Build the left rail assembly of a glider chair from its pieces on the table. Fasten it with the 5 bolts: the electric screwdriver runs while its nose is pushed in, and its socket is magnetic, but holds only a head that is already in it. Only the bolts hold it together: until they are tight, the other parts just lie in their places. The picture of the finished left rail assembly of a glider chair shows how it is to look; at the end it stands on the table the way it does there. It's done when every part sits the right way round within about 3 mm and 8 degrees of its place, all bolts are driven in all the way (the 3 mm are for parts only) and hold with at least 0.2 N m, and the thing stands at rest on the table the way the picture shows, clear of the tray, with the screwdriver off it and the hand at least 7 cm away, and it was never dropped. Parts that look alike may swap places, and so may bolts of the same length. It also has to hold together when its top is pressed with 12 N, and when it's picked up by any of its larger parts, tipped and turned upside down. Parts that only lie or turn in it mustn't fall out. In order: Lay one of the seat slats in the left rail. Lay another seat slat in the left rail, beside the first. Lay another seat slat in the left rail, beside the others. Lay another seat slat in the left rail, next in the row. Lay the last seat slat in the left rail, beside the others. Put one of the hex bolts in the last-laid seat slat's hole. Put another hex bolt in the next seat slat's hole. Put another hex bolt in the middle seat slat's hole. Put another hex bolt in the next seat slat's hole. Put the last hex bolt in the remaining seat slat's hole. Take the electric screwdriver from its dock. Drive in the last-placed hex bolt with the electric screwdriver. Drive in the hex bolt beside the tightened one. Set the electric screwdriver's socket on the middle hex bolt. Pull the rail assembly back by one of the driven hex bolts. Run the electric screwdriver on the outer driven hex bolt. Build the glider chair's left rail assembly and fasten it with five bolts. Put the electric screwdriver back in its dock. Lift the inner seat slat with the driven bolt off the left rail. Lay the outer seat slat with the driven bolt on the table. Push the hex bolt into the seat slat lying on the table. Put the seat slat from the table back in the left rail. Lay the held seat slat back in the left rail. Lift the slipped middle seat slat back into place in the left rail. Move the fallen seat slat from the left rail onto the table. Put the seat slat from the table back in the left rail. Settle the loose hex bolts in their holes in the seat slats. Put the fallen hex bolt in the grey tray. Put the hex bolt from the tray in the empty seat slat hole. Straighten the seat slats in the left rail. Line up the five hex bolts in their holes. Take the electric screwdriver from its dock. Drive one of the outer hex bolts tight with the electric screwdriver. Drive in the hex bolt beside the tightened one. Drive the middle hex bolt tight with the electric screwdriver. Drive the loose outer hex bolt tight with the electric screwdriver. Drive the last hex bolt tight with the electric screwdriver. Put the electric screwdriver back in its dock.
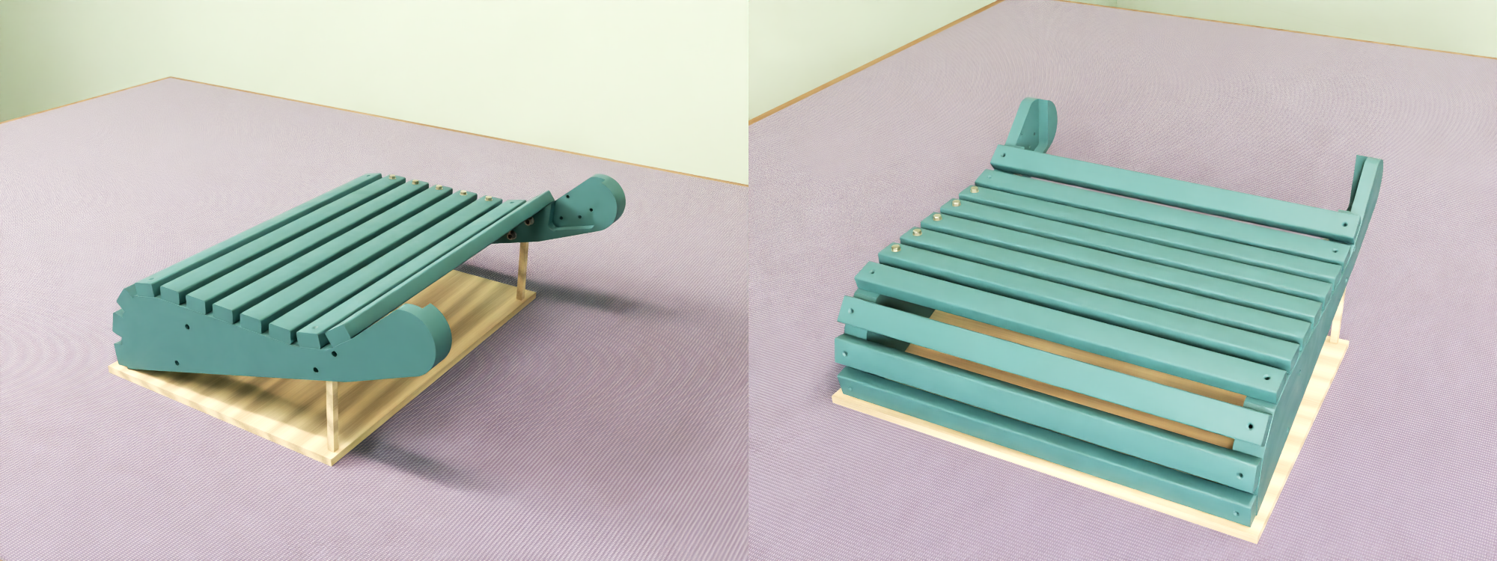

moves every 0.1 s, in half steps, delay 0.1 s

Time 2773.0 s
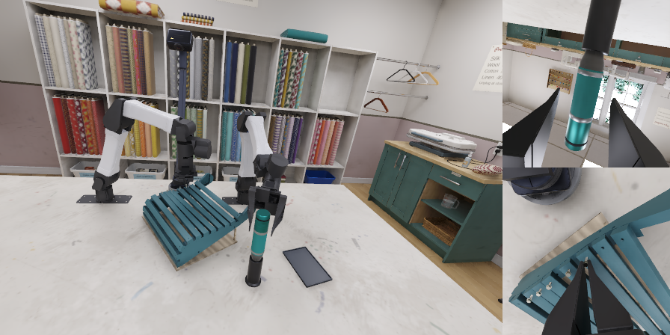C522 R439610467504600505597495524006 L512600386477527407597495475062

hold
hold
hold
hold
hold
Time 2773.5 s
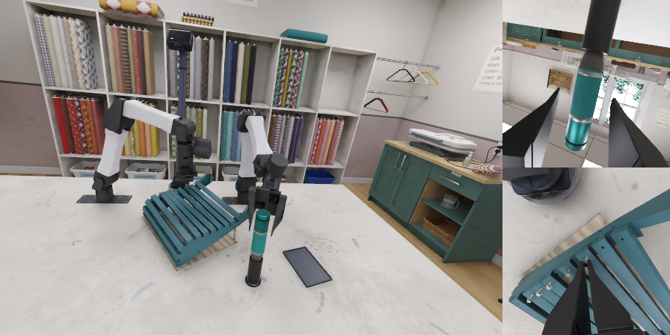C522 R439610467504600505597495524006 L512600386477527407597495475062

hold
hold
hold
hold
hold
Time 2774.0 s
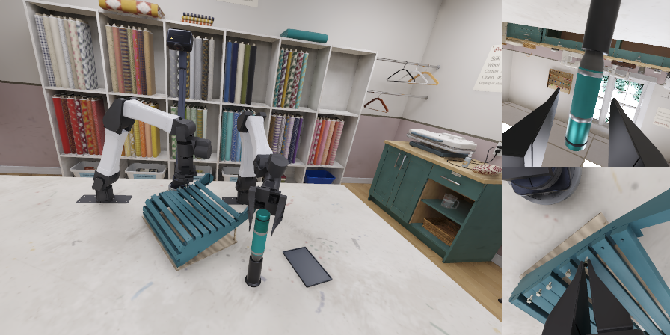C522 R439610467504600505597495524006 L512600386477527407597495475062

hold
hold
hold
hold
hold
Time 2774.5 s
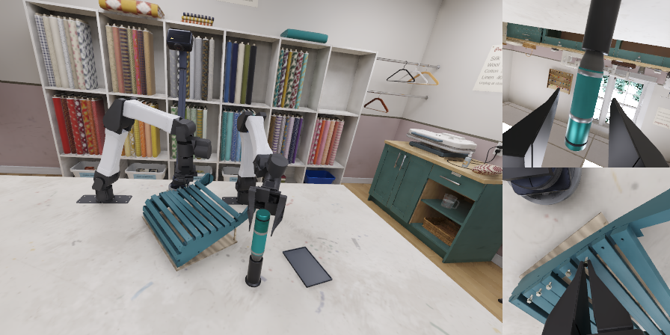C522 R439610467504600505597495524006 L512600386477527407597495475062

hold
hold
hold
hold
hold
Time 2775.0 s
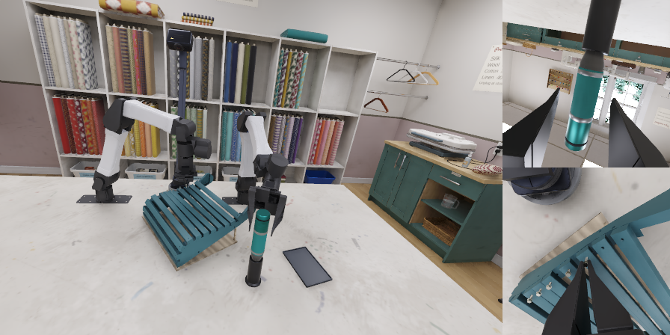C522 R439610467504600505597495524006 L512600386477527407597495475062

hold
hold
hold
hold
hold
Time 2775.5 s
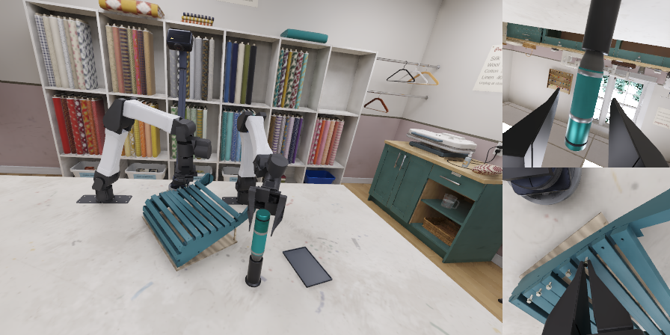C522 R439610467504600505597495524006 L512601386477527407597495475062

R502504501500498500500
R502514501501500504500
R502520501500500506500
R502524501502500509500
R502526501
hold
